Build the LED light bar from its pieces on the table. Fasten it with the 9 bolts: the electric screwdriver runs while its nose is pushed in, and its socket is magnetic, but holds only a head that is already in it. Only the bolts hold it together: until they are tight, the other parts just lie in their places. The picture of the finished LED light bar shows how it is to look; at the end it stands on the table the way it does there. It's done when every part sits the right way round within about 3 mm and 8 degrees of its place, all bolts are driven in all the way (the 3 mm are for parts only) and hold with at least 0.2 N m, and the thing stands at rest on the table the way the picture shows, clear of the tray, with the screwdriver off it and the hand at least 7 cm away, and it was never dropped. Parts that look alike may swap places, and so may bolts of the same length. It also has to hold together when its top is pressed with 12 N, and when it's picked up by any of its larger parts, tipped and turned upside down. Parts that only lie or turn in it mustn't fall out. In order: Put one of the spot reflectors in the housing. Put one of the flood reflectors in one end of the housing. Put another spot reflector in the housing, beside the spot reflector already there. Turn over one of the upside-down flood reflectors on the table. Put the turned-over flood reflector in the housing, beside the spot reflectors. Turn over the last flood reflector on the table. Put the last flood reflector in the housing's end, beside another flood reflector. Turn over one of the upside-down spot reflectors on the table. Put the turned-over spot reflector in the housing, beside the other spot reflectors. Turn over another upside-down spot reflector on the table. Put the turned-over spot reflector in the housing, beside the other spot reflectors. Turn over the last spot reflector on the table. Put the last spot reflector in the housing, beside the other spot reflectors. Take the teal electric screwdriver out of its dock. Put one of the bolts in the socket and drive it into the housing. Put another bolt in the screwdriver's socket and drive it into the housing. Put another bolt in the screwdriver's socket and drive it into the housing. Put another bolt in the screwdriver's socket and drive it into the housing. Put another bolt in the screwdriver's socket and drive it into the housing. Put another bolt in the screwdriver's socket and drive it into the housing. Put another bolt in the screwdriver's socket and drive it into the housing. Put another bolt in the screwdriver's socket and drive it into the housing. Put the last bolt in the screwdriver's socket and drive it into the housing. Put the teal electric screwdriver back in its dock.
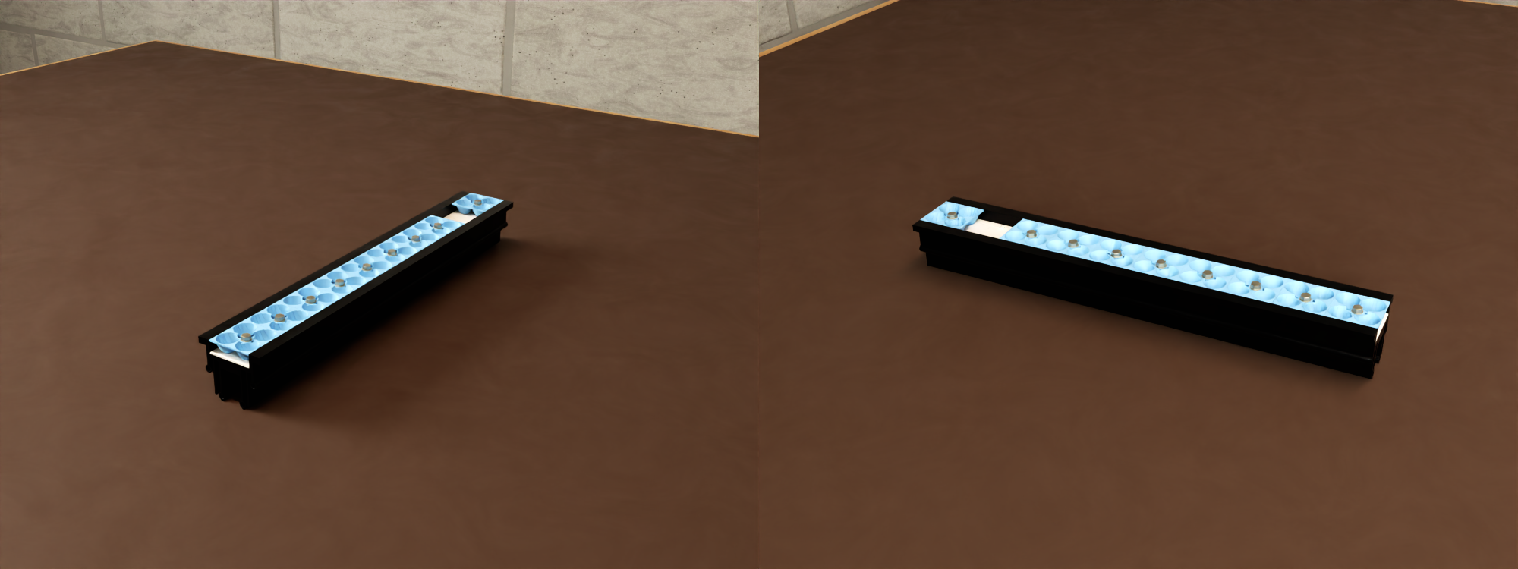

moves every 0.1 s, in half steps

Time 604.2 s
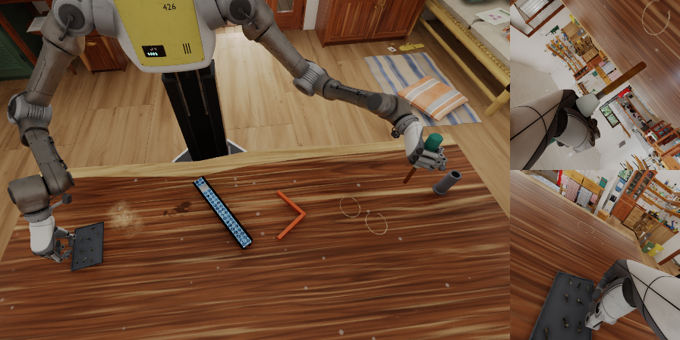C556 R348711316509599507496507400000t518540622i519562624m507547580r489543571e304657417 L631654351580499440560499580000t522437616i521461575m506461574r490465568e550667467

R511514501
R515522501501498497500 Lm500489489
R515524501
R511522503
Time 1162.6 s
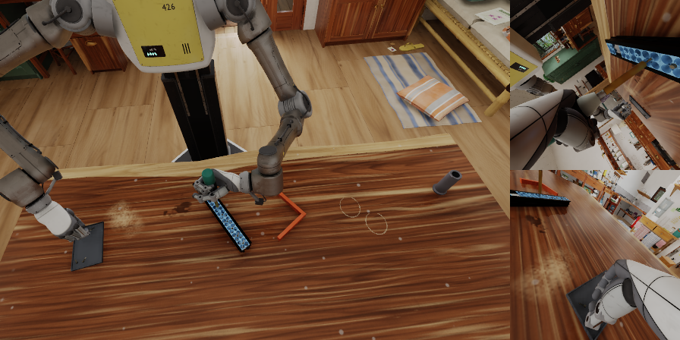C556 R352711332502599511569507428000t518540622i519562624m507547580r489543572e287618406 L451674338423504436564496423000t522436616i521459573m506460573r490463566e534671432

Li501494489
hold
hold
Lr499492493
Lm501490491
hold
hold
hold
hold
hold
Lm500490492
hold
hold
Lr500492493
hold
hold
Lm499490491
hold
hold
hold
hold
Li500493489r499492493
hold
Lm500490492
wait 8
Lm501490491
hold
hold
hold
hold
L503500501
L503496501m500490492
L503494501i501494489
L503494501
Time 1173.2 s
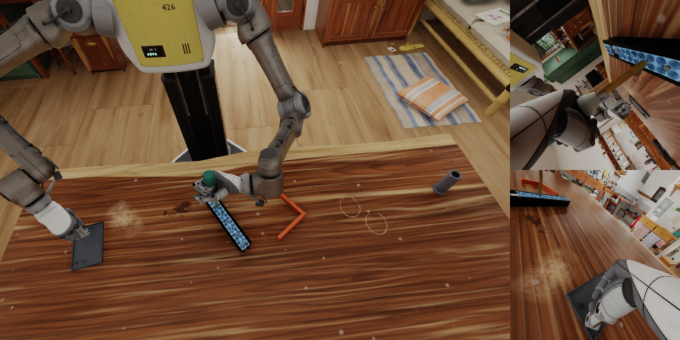C556 R352711332502599511569507428000t518540622i519562624m507547580r489543572e287618406 L452675338423503436564496423000t522436616i521459573m506460572r490463566e533672433

L500500500m500490492
L502500499
L502500499
L504500499r499492493
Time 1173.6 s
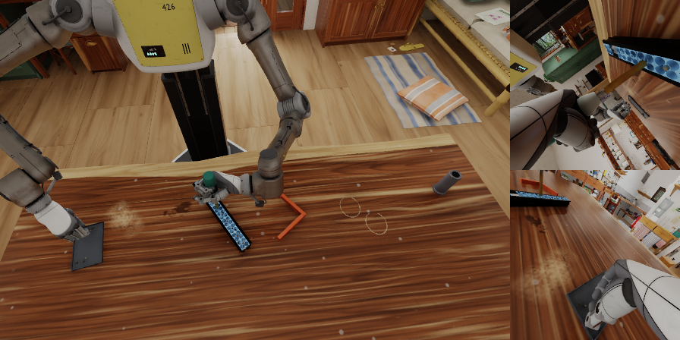C556 R352711332502599511569507428000t518540622i519562624m507547580r489543572e287618406 L452675337424503436564496423000t522436616i521459573m506460573r490463566e533672432

R501498502 L504500499
L504500499
hold
L501500502i500494489
L497500505
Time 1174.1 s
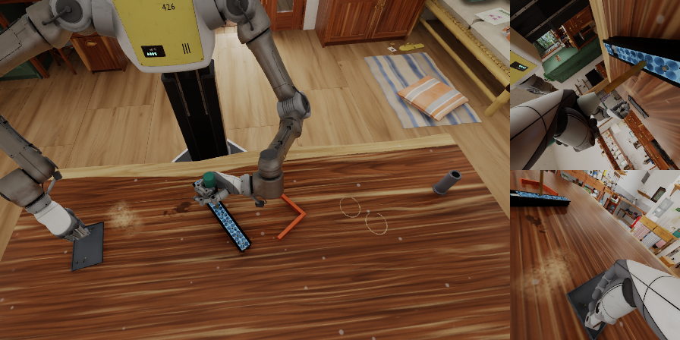C556 R352711332502599511569507428000t518540622i519562624m507547580r489543572e287618406 L452676337424504435565497424000t522436616i521459573m506460573r490463566e533671432

L496500508
L496500508
L498498507
Li501494489
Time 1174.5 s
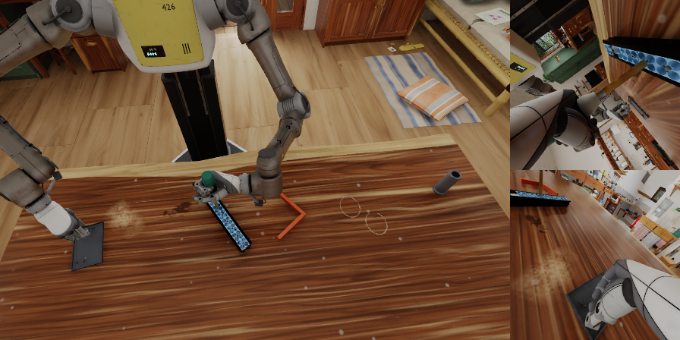C556 R352711332502599511569507428000t518540622i519562624m507547580r489543572e287618406 L451676338424504436564496423000t522436616i521459573m506460573r490463566e533672432

hold
L501500502
L502500499
L504502499
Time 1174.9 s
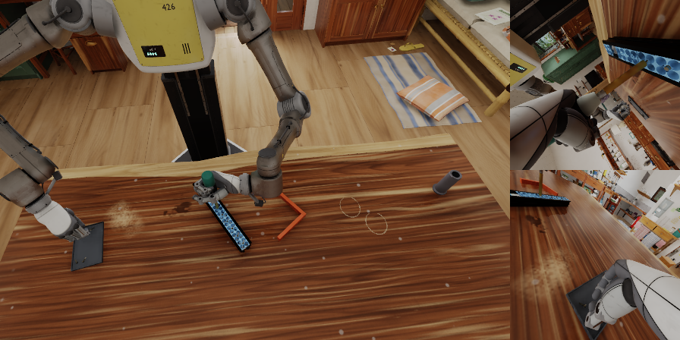C556 R352711332502599511569507428000t518540622i519562624m507547580r489543572e287618406 L451676338423504436564496423000t522436616i522459573m506460573r490463566e533672432

L504504499
L503506501
L503506501
L503506501m500490491
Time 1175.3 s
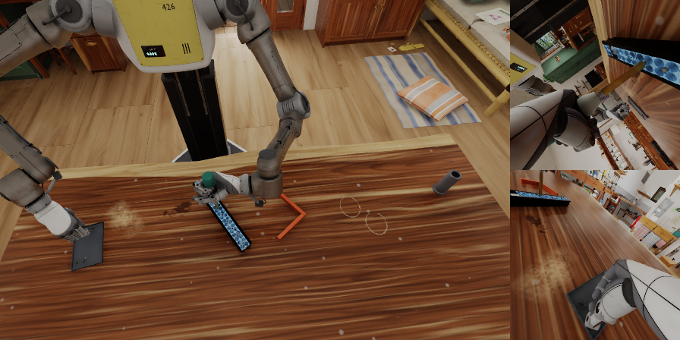C556 R352711332502599511569507428000t518540622i519562624m507547580r489543572e287618406 L451676338423504436564496423000t522436616i522459573m506460573r490463566e533672432

hold
hold
L503504503
hold
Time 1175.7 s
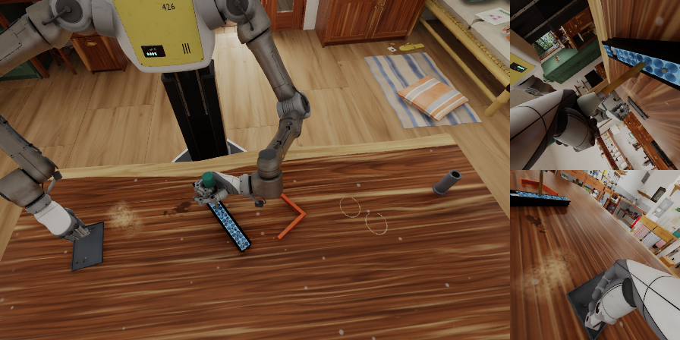C556 R352711332502599511569507428000t518540622i519562624m507547580r489543572e287618406 L451677338423505436564496423000t522436616i522459573m506460573r490463566e533672432

hold
hold
hold
L503504501
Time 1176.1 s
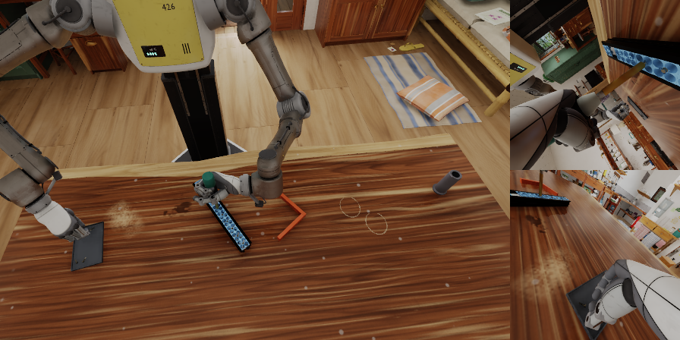C556 R352711332502599511569507428000t518540622i519562624m507547580r489543572e287618406 L451677338424504436564496423000t522436616i522459573m506460573r490463566e533672432

hold
hold
L501504504i500494488
hold
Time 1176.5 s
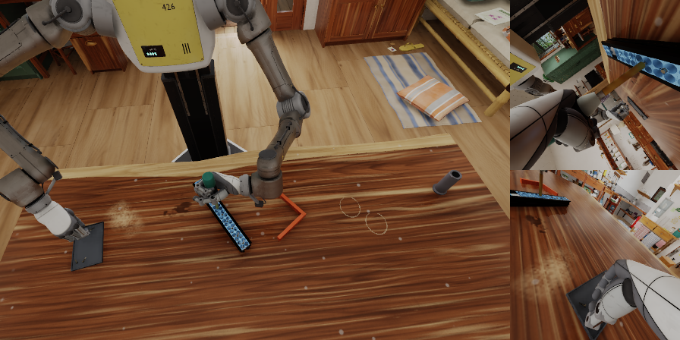C556 R352711332502599511569507428000t518540622i519562624m507547580r489543572e287618406 L451677338424505436564496423000t522436616i522459573m506460572r490463566e533672432

L503506501
hold
L503504503
L503504503
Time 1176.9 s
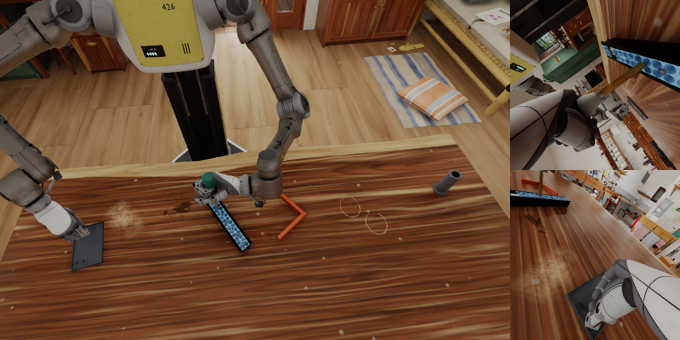C556 R352711332502599511569507428000t518540622i519562624m507547580r489543572e287618406 L451677338424505436564496423000t522436616i521459573m506460572r490463566e533672432

hold
Lr500492493
hold
hold
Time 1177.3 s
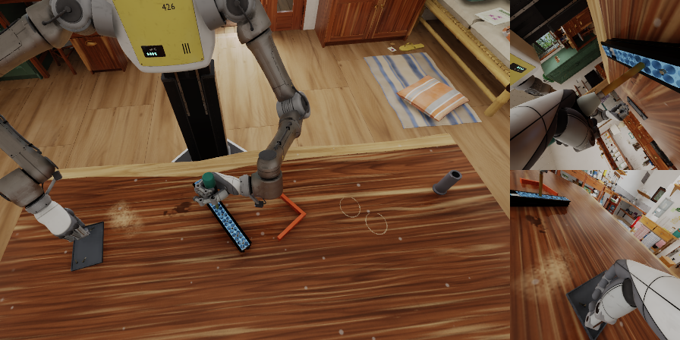C556 R352711332502599511569507428000t518540622i519562624m507547580r489543572e287618406 L451677338424505436564496423000t522436616i521459573m506460572r490463566e533672432

L501504504
hold
L503506501
hold
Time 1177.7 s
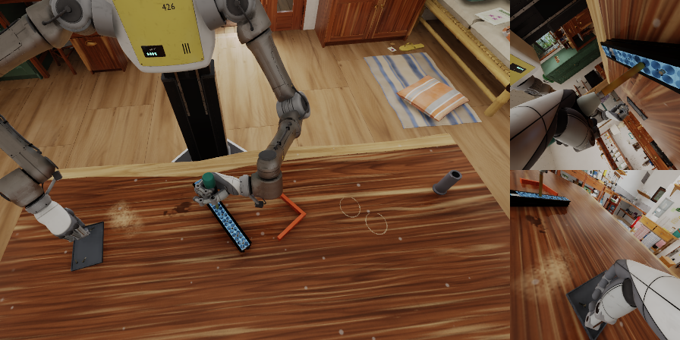C556 R352711332502599511569507428000t518540622i519562624m507547580r489543572e287618406 L451678338423505436564496423000t522436616i521459573m506460572r490463566e533672432

hold
L503504503
hold
Lm499490492r499492493
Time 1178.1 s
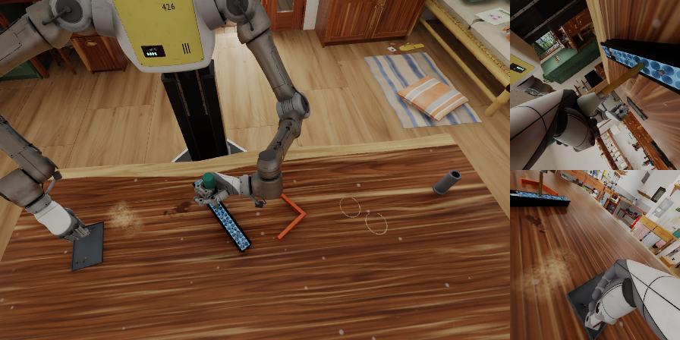C556 R352711332502599511569507428000t518540622i519562624m507547580r489543572e287618406 L451678338424505436564496423000t522436616i521459573m506460572r490463566e533672432

hold
hold
hold
Lm500490492
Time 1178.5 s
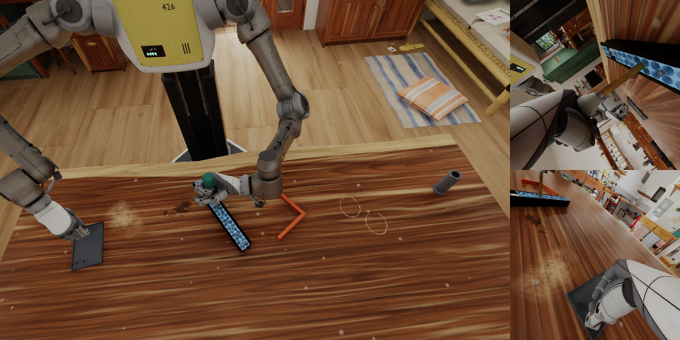C556 R352711332502599511569507428000t518540622i519562624m507547580r489543572e287618406 L451678338424505436564496423000t522436616i521459573m505460573r490463566e533672432

Li501494489
hold
hold
hold
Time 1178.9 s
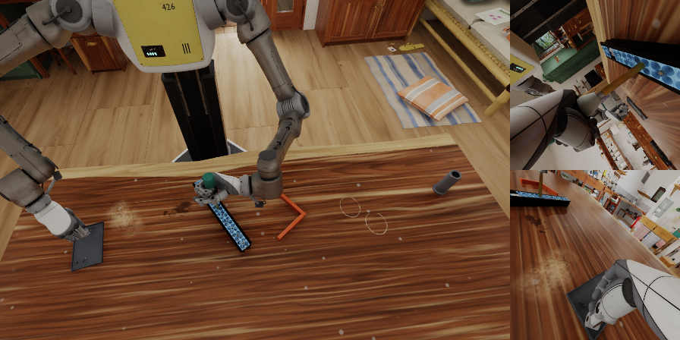C556 R352711332502599511569507428000t518540622i519562624m507547580r489543572e287618406 L451678338424504435564496424000t522436616i522459573m505460573r490463566e533672432

Lm501490492
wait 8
Lm500490492
hold
hold
hold
hold
Lr500492494
hold
hold
hold
Lm499490492
hold
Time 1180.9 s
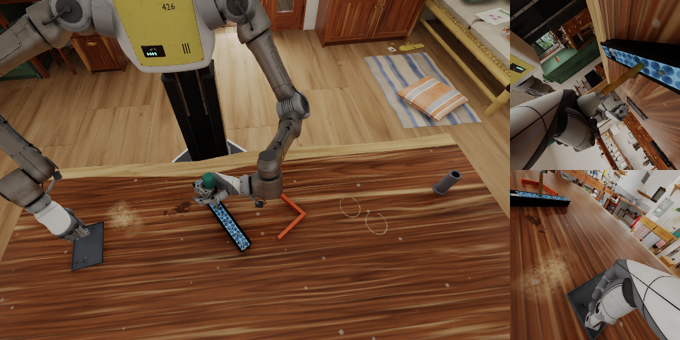C556 R352711332502599511569507428000t518540622i519562624m507547580r489543572e287618406 L451678338424504436564496423000t522436616i522459573m506460573r490463566e533672432

hold
L501500504
L502496506m500490492e502498499
L504494505
L503494503
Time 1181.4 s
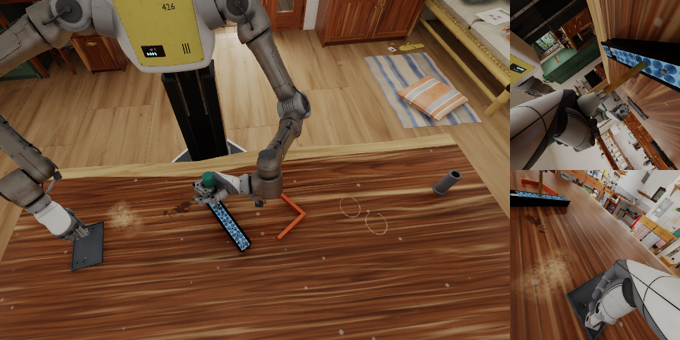C556 R352711332502599511569507428000t518540622i519562624m507547580r489543572e287618406 L451677338423504436564496423000t522436616i522459573m506460573r490463566e533671432

L509496495507500508500i500494489r499492493
L516498484517500514500
L520500477523500518500
L519502475524500517500
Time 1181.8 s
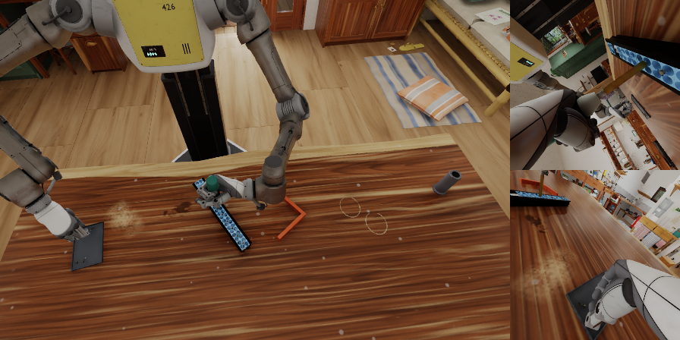C556 R352711332502599511569507428000t518540622i519562624m507547580r489543572e287618406 L454677335423504436564508424000t522436616i521459573m506460573r490463566e532672430

L519504475526500517500
L519506475527500519500
L520508477525498519500m501490491
L519510479524498516500
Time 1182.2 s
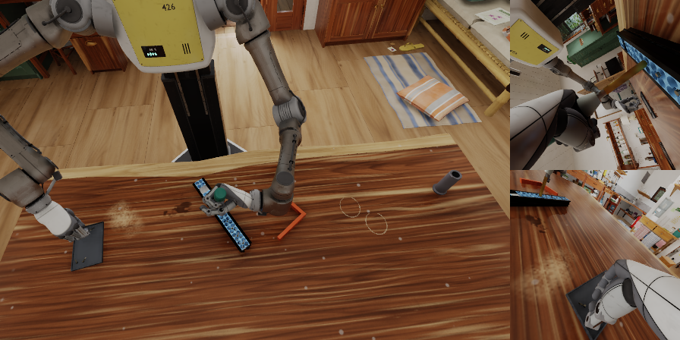C556 R352711332502599511569507428000t518540622i519562624m507547580r489543572e287617406 L457678330422505437561528426000t522436616i521459573m506460573r490463566e528671425

L512506486518500509500
Le498494488
L501494502502498499500
L498486507497498499500
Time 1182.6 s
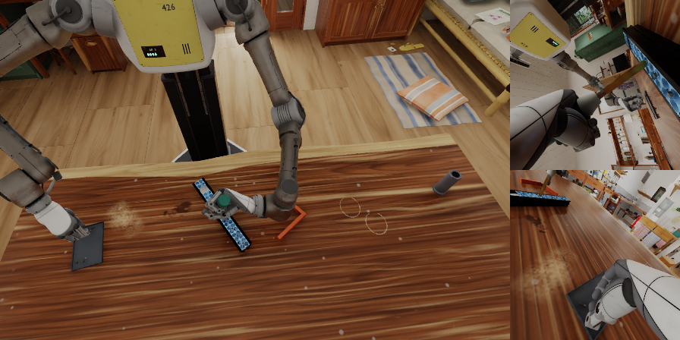C556 R352711332502599511569507428000t518540622i519562624m507547580r489543572e287618406 L459680327422506438560538429000t522436616i521459573m506460573r490463566e527670423

L493478517489500493500
L488472529481500485500m500490492
L489472537474498479500e529496526
L489476543472500477500
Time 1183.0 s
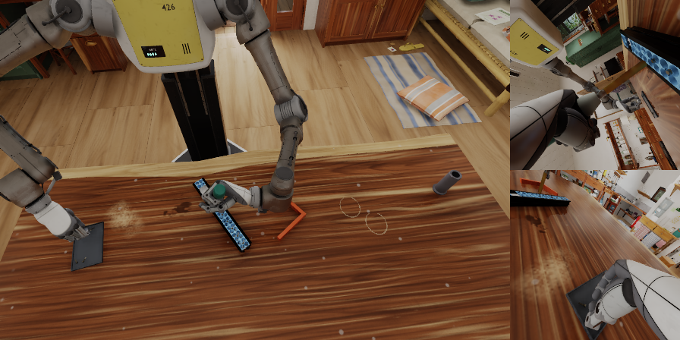C556 R352711332502599511569507428000t518540622i519562624m507547580r489543572e287617406 L457675332423504436563523426000t522436616i521459573m506460573r490463566e531671428

L489482543472500477500
L488488542474500479500
L491492530481500485500
L493494519489502491500m499490492
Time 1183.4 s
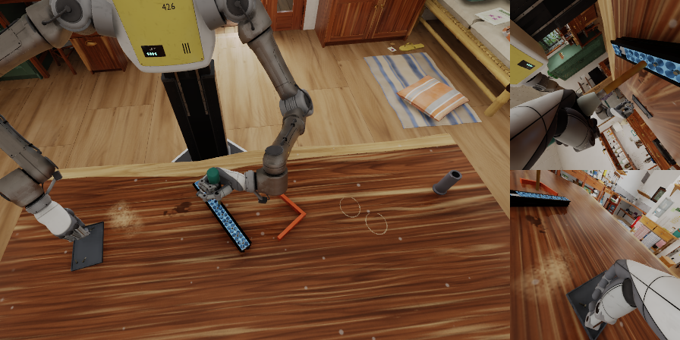C556 R352711332502599511569507428000t518540622i519562624m507547580r489543572e287617406 L455673339424504435565501424000t522436616i521459573m506460573r490463566e536671434

L496496508494502495500
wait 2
Lm500490491
hold
Lr500492492
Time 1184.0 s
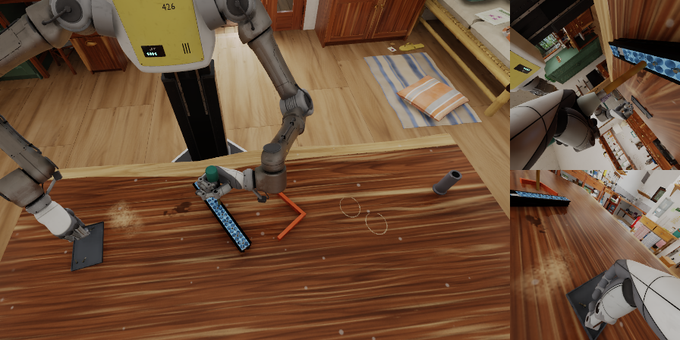C556 R352711332502599511569507428000t518540622i519562624m507547580r489543572e287617406 L454672340423503436564496423000t522436616i521459573m506460572r490463566e536671435

hold
hold
hold
hold
Lr499492493
hold
hold
Li501494489m500490492
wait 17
Li500493489
hold
hold
Lr499492494
hold
hold
Lr499492493
hold
hold
hold
hold
hold
hold
hold
hold
hold
hold
Lr500492493
hold
hold
hold
hold
hold
hold
hold
hold
hold
Lr499493492
Lm500490491
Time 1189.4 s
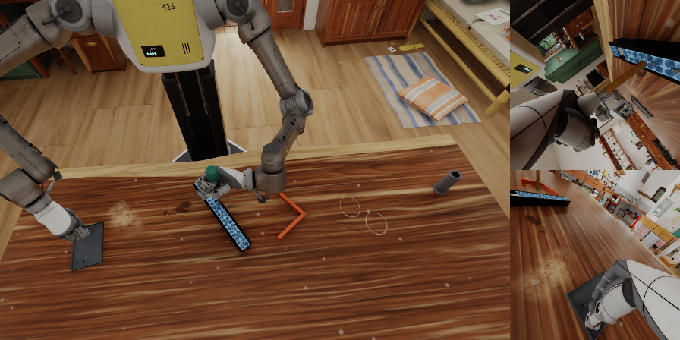C556 R352711332502599511569507428000t518540622i519562624m507547580r489543572e287617406 L454673340423503436564497423000t522436616i521459573m506460573r490463566e536671435

hold
hold
Li501494489r499492493
hold
hold
hold
hold
hold
hold
Lm500490492
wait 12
Lr500492494
hold
Li500493490
hold
R501498504
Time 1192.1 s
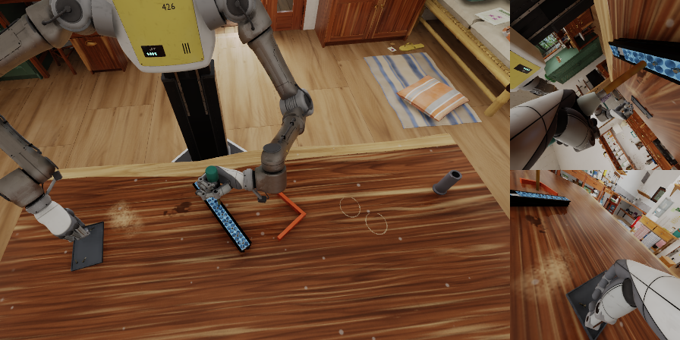C556 R352711332502599511569507428000t518540622i519562624m507547580r489543572e287617406 L454673340423503436564497423000t522436616i521459573m506460573r490463566e536671435

R504504507
R508512512500502500500 Lr499492493
R511522515501504502500
R512526517501504502500 Li500494489
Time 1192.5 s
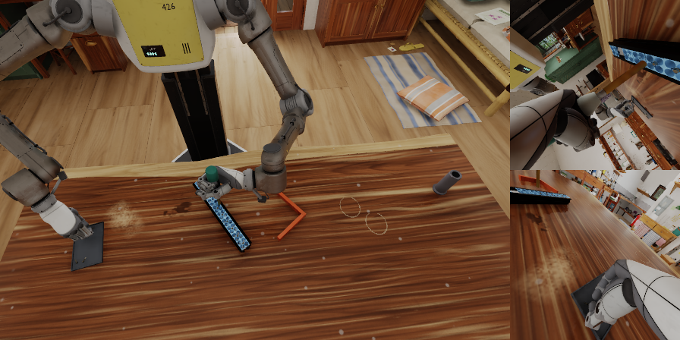C556 R353714334501599512568508427000t518540622i519562624m507547580r489543572e288620407 L454673340423503436564497423000t522436615i521459573m506460573r490463566e536671435

R508520512
R504510505
R503504501
hold
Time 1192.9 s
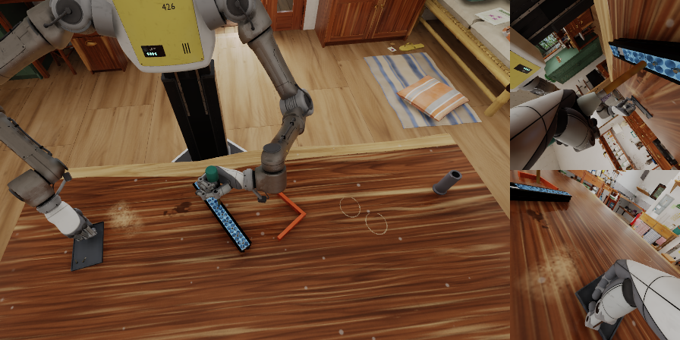C556 R354717335501599512568508427000t518540622i519562624m507547580r489543572e288623408 L454673340423503436564497423000t522436616i521459573m506460573r490463566e536671435

R501498504
hold
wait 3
Li501494489
R502500499
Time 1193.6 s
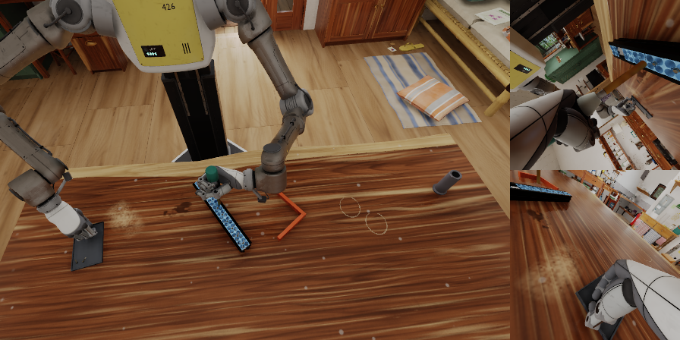C556 R354717335501599512568508427000t518540622i519562624m507547580r489543572e288623408 L454673340423503436564497423000t522436616i521459573m506460573r490463566e536671435

R504502499 Lm499490491
R504504499
R504502501
R504500501
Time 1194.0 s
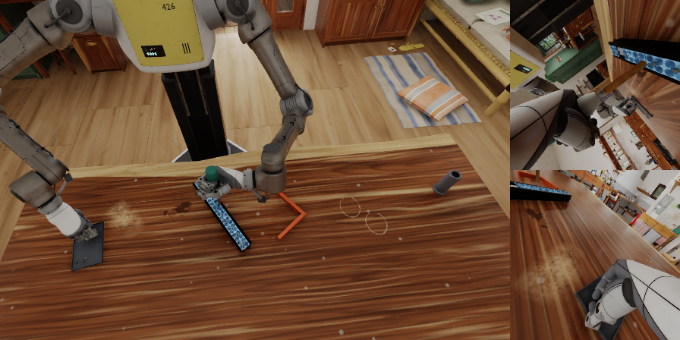C556 R355718334501599512568508427000t518540622i519561623m507547580r489543572e289624407 L454673340423503436564497423000t522436616i522459573m505460573r490463566e536671435

Lr499493492
R502498499 Lm500490491
R500500500t500502500i500499500
R501500502t501505500i500496500
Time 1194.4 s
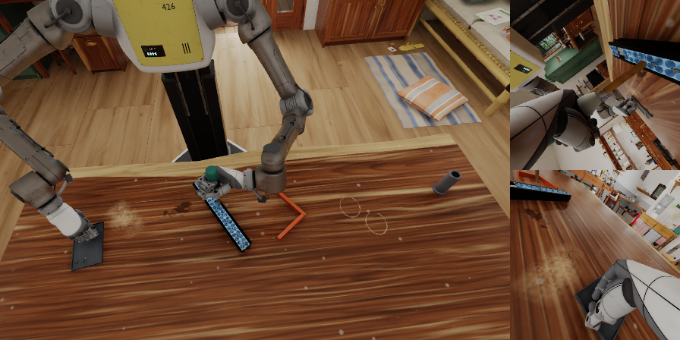C556 R355718334501599512568508427000t518540622i519561623m507547580r489543572e289624407 L454673340423503436564497423000t522436616i522459573m506461572r490463566e536671435

hold
Rt501505500i500496501 Li500494489
R501502502t500501500i500499500
Rt500504498i500497498m500500498r500500498
